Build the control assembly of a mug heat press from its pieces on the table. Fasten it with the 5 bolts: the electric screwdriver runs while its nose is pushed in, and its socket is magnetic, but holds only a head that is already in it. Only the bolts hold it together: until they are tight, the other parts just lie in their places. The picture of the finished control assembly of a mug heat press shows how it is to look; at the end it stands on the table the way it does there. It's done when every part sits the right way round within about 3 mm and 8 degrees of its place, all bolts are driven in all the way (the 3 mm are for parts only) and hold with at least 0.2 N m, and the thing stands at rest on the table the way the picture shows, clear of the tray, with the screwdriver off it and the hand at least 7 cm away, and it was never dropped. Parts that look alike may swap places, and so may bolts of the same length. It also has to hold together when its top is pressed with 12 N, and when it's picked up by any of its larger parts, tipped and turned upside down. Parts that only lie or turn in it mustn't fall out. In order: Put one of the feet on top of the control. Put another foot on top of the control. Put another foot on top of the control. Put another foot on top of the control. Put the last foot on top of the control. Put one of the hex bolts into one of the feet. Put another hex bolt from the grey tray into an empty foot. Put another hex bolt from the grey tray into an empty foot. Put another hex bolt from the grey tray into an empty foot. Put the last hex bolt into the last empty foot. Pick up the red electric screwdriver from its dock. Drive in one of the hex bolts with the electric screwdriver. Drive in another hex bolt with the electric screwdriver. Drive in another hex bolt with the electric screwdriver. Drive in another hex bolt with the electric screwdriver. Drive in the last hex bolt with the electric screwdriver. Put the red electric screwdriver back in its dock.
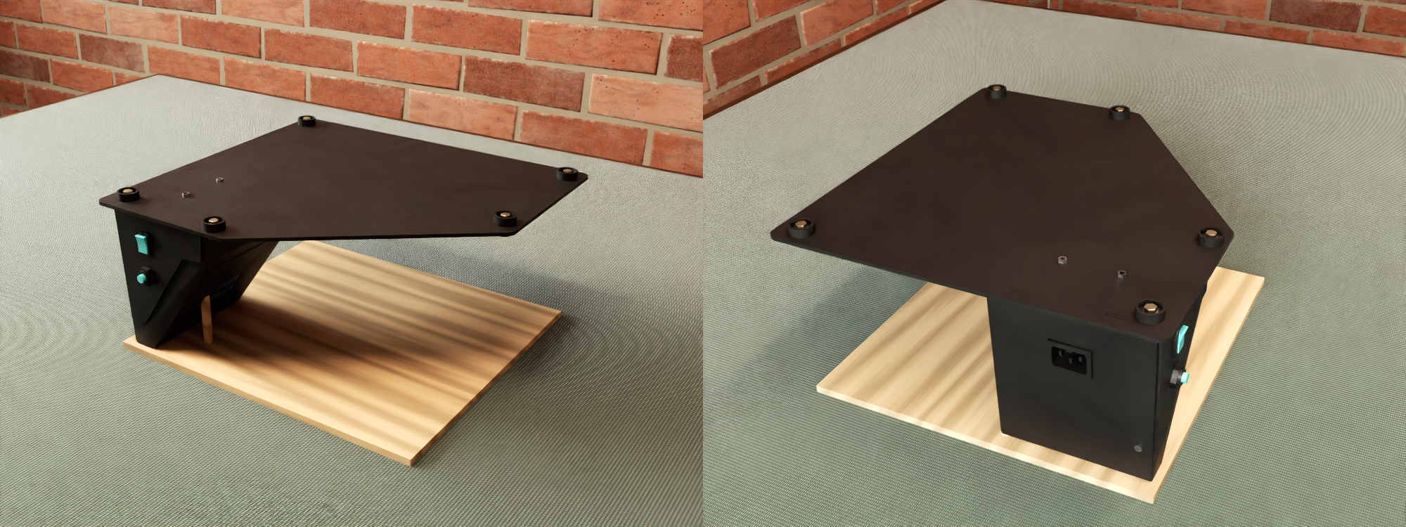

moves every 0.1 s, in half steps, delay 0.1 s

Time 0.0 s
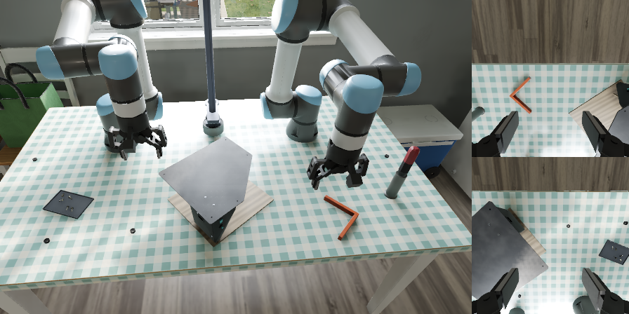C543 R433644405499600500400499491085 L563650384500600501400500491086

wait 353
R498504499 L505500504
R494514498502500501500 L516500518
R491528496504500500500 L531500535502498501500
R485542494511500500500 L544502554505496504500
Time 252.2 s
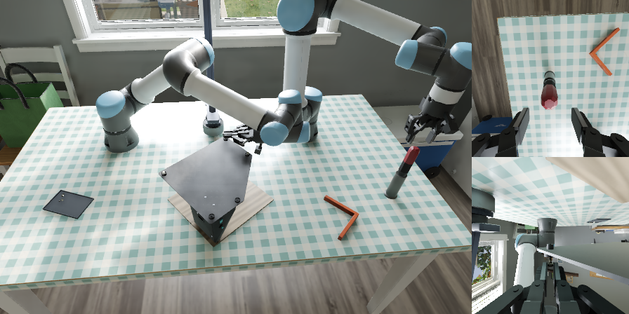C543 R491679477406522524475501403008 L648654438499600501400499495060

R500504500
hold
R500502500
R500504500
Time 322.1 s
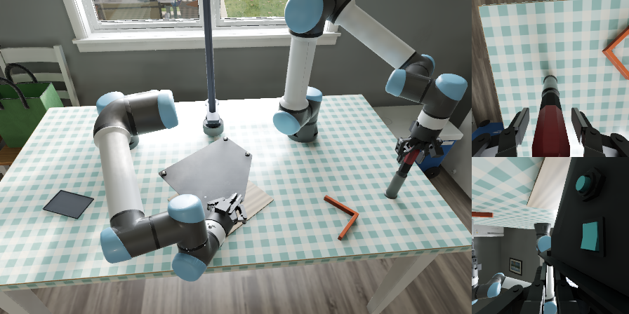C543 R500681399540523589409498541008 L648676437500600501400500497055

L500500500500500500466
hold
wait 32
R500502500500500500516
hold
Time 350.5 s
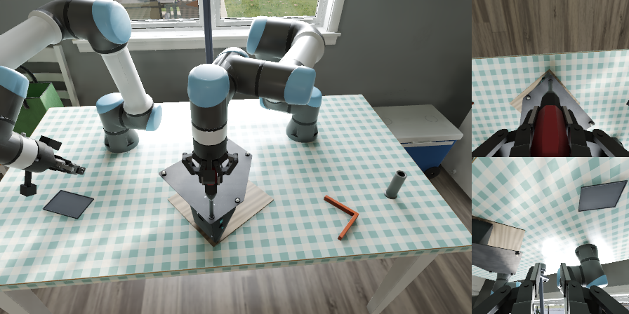C543 R386650400524582552409500542029 L483641381496600509400497497033

L500508500
L500508500
hold
L498504504499500497500
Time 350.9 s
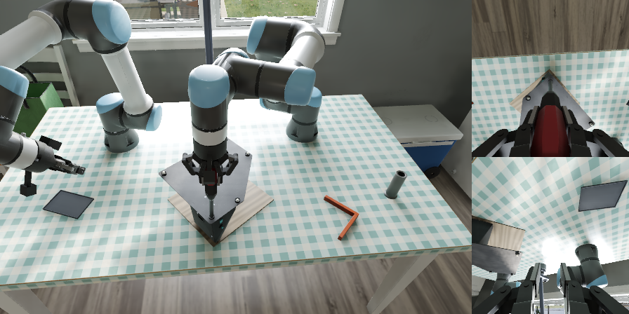C543 R386650400524582552409500542029 L483641381496600509400497497033

L497504507495500496500
L496504509495500496500
L496502509494500498500
L496502509494500498500
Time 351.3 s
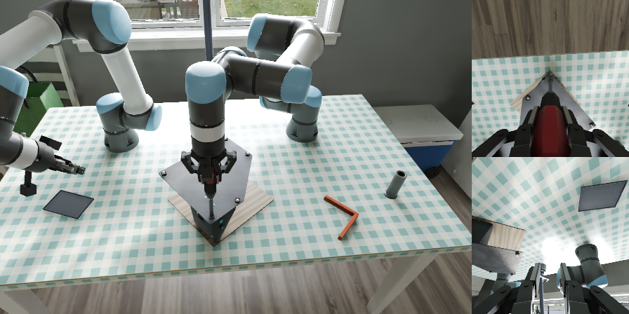C543 R386650400524582552409500542029 L482641383498600506400498497033

L496502509494500498500
L496502509494500498500
L496502509494500498500
L498504506
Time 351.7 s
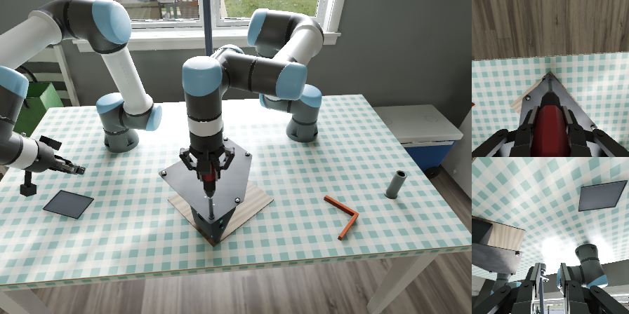C543 R386650400524582552409500542029 L481641385500600501400500497033

L499508502
L500506500500500500500
L500506500
hold
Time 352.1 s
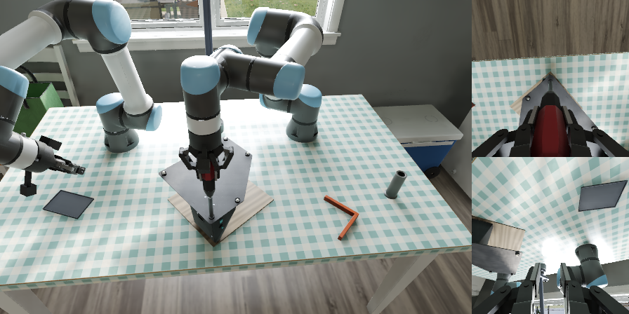C543 R386650400524582552409500542029 L481641385500600500400500497033

L500508500
hold
hold
hold
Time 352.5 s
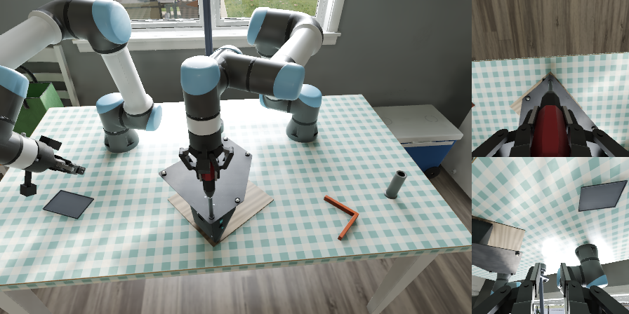C543 R386650400524582552409500542029 L481641385500600500400500497033

L500508500
hold
hold
hold
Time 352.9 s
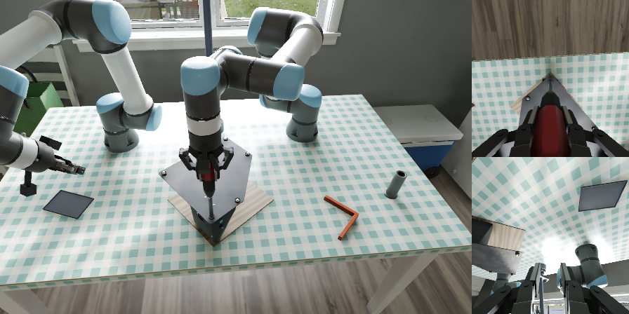C543 R386650400524582552409499542029 L481642385500600500400500497033

hold
hold
L502508501
hold
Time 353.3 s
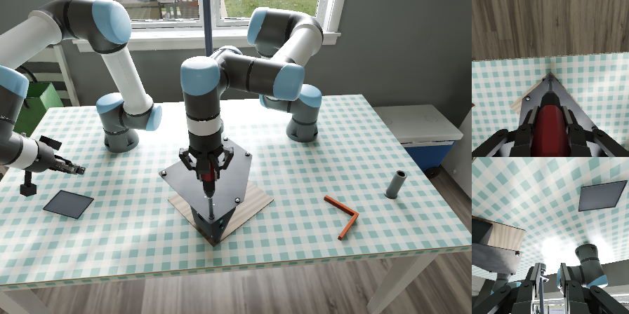C543 R386650400524582552409500542029 L481642385500600500400500497033

hold
hold
hold
L500508500
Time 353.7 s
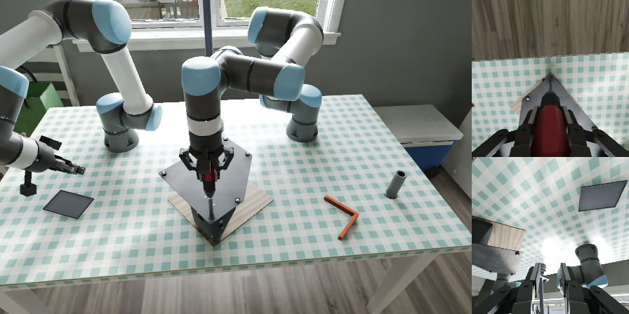C543 R386650400524582552409500542029 L481642385500600500400500497033

hold
hold
hold
L500508500
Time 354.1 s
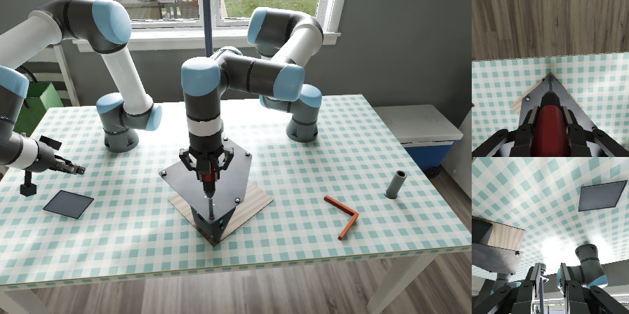C543 R386650400524582552409499542029 L481642385500600500400500497033

hold
hold
hold
L500508500
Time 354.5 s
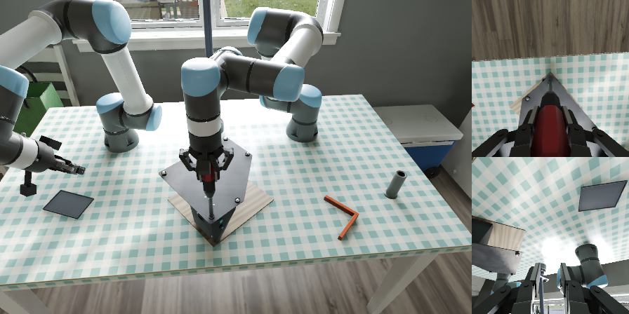C543 R386650400524582552409500542029 L481642385500600500400500497033

hold
hold
hold
hold
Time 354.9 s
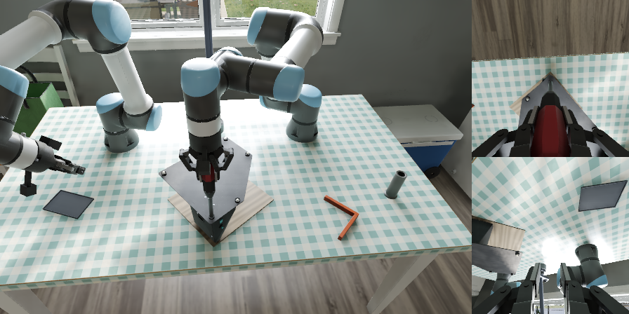C543 R386650400524582552409500542029 L481642385500600500400500497033

L502508501
hold
L500508500
hold
hold
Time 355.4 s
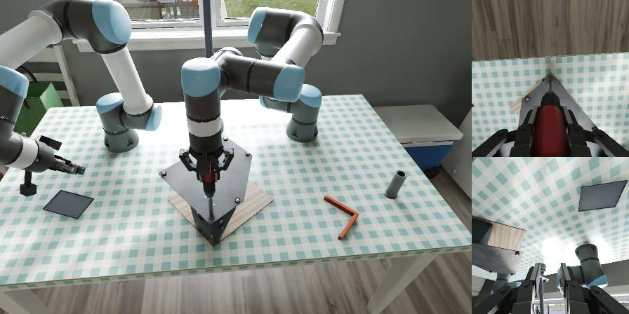C543 R386650400524582552409500542029 L481642385500600500400500497033

hold
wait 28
L502500501
L502486501
L493474506
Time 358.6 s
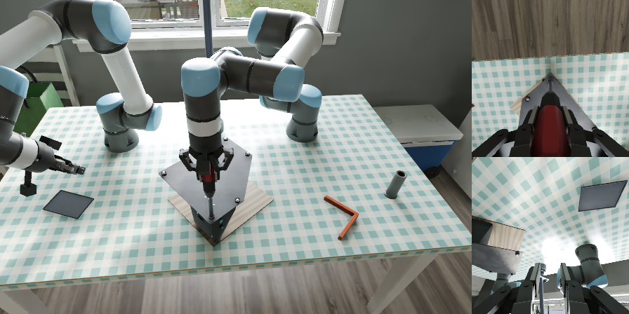C543 R386650400524582552409500542029 L481642385500600500400500497033

L478464521
L458464541
L440478559
L430486570
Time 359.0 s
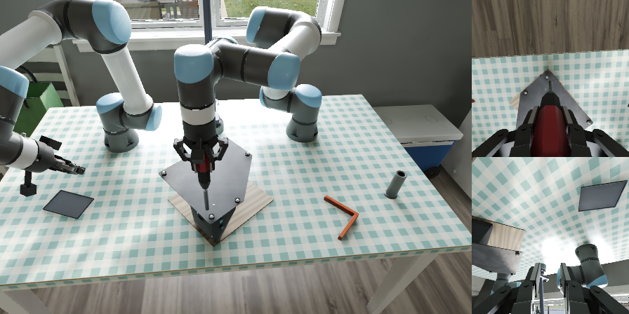C543 R386650400524582552409499542029 L476636390500600500400500497033

L428490571
L428490571
L427490573
L427488573
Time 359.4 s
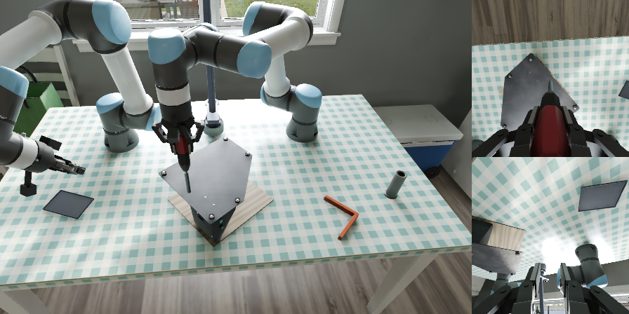C543 R386650400524582553409499542029 L460634405501600500400501497033

L429490567
L434492561
L448494549
L461494540
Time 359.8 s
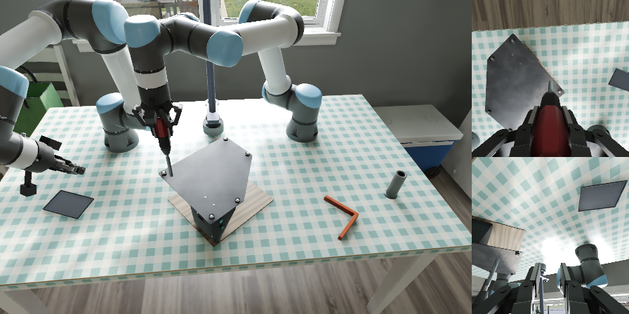C543 R386650400524582553409499542029 L445632420501600499400501497033

L473496527
L481498518
L489498510
L493496506
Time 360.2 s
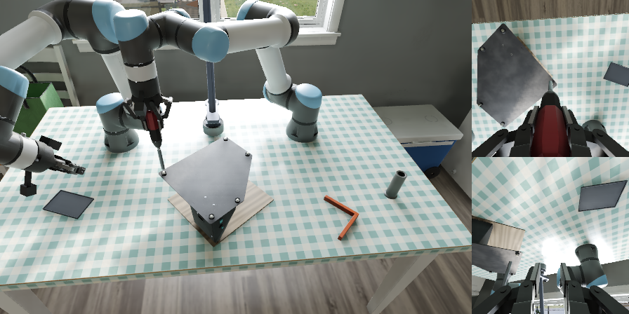C543 R386650400524582552409499542029 L438632427501600500400501497033

hold
hold
hold
hold
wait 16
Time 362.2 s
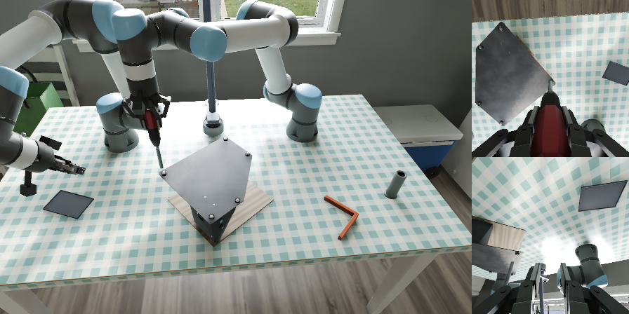C543 R386650400524582552409499542029 L437632428500600500400500497033

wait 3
L501500503
L500504504
L499506506
L499508506501500498500
L499508506
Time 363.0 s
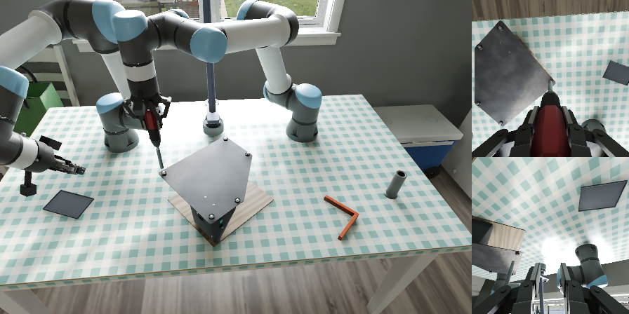C543 R386650400524582552409500542029 L437633429500600500400500497033

L499508506
L499506506
L499506506
L500508504
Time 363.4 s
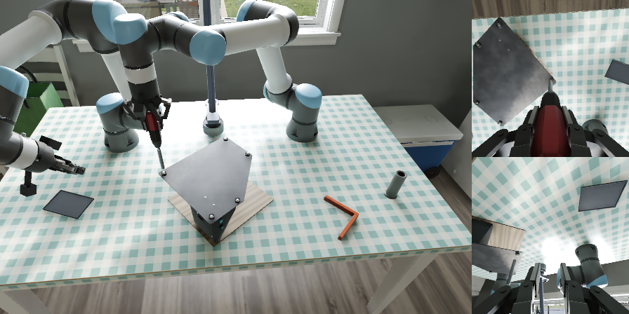C543 R386650400524582552409500542029 L437635430501600500400501497033

L501506503
L500504500
hold
L500500500
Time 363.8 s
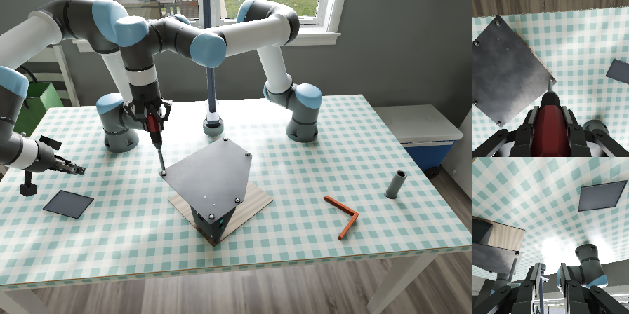C543 R386650400524582552409500542029 L437637430501600500400501497033

hold
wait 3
L500498500499500502500
hold
L500498500
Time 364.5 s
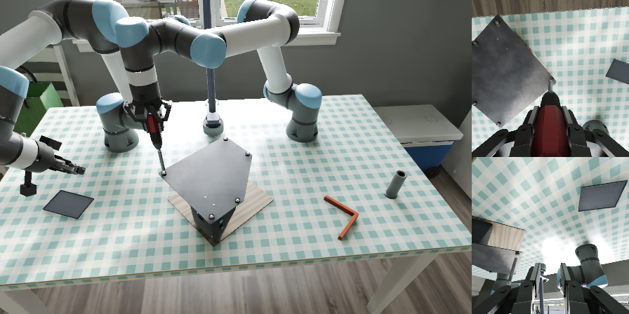C543 R386650400524582552409499542029 L437637430501600500400501497033

L500500500
hold
hold
L500498500
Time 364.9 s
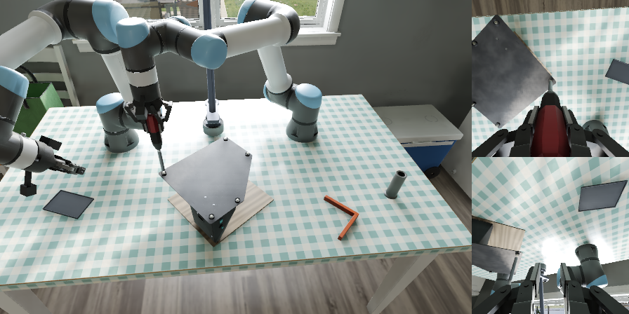C543 R386650400524582552409499542029 L437637430500600500400500497033

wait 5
L500502500
L500506500
L500510500
L500510500
L500508500
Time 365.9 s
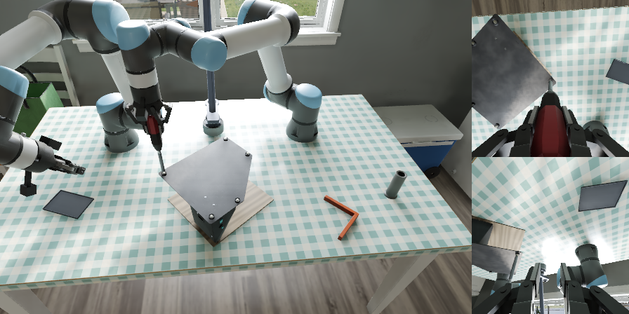C543 R386650400524582552409499542029 L437639430500600500400500497033

L500506500
L500508500
hold
L500506500
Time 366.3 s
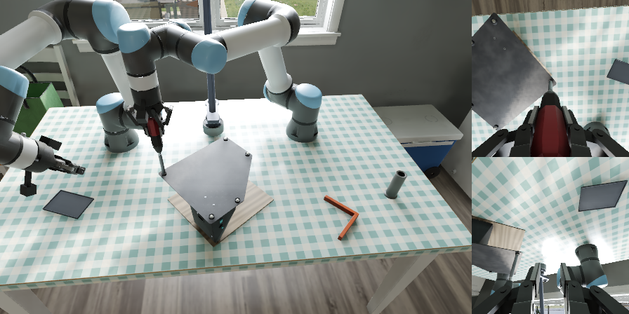C543 R386650400524582552409500542029 L437641430501600500400501497033

hold
L500508500
hold
hold
L500508500
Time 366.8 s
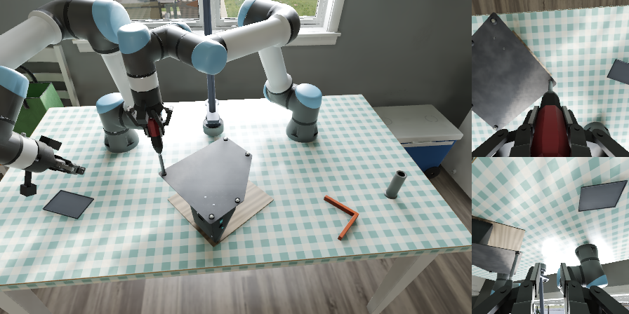C543 R386650400524582552409499542029 L437641430501600500400501497033

hold
hold
L500508500
hold
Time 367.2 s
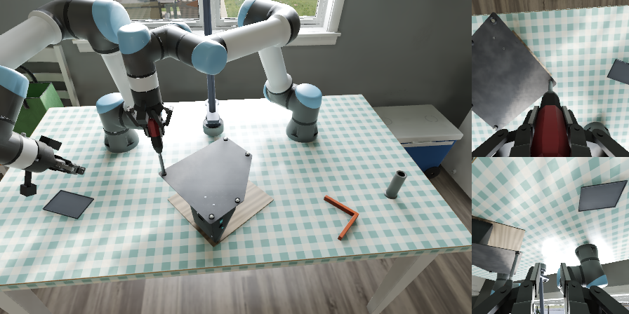C543 R386650400524582552409499542029 L437641430501600500400500497033

L500508500
hold
L500510500
hold
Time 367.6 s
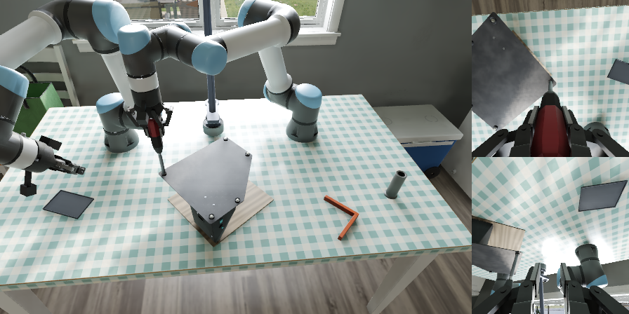C543 R386650400524582552409499542029 L437641430501600500400500497033

hold
hold
hold
hold
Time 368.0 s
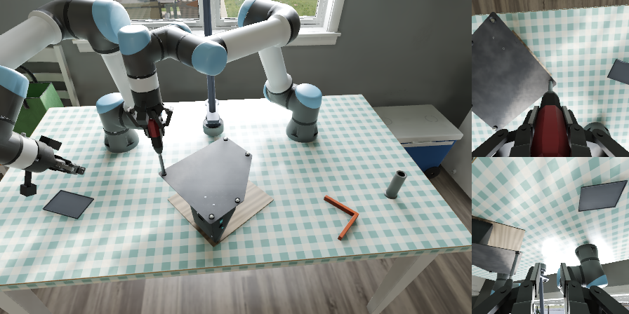C543 R386650400524582552409499542029 L437642430500600500400500497033

L500508500
hold
L500508500
hold
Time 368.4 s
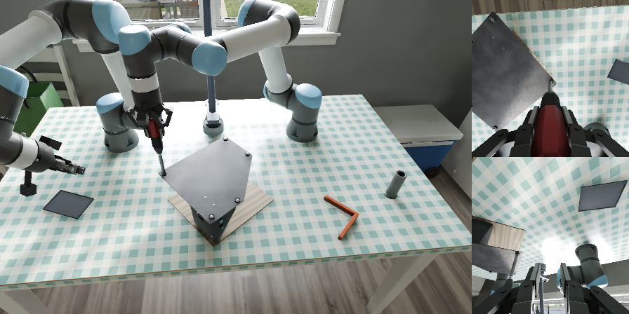C543 R386650400524582552409499542029 L437642430500600500400500497033

L500508500
hold
L500508500
hold
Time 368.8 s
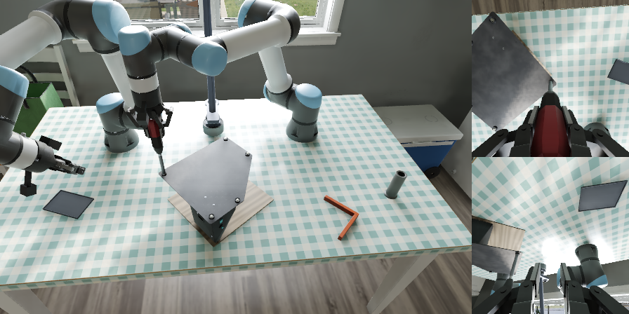C543 R386650400524582552409499542029 L437642430500600500400500497033

L500508500
hold
L500508500
hold
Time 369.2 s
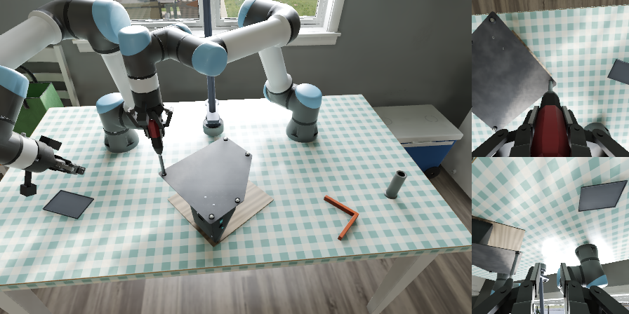C543 R386650400524582552409499542029 L437642430500600500400500497033

L500508500
hold
L500508500
hold
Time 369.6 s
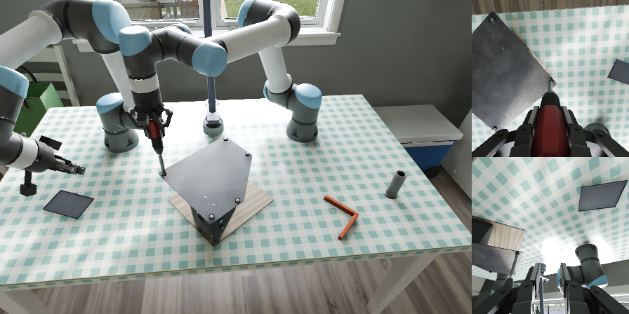C543 R386650400524582552409499542029 L437642430500600500400500497033

hold
hold
hold
L500508500
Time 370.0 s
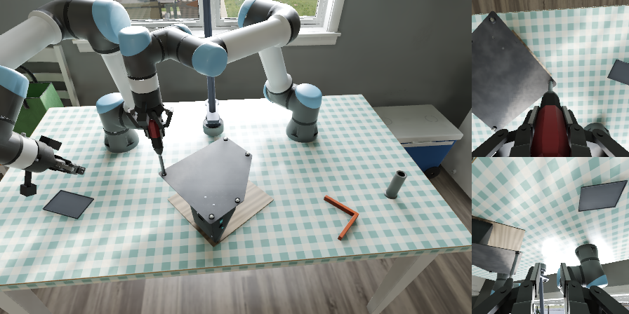C543 R386650400524582552409499542029 L437642430500600500400500496033

hold
hold
hold
hold
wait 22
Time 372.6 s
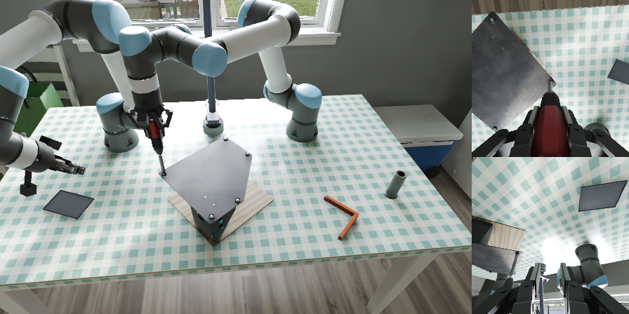C543 R386650400524582552409499542029 L437642430500600500400500497033

hold
L500500500
L502482501
L510470511
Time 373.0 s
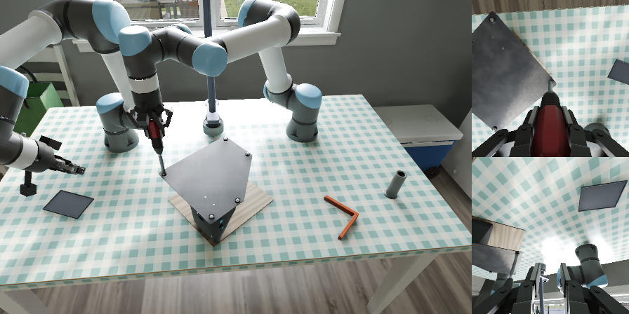C543 R386650400524582552409499542029 L437642430500600500400500497033

L533464530
L554470547
L571480562
L581488570
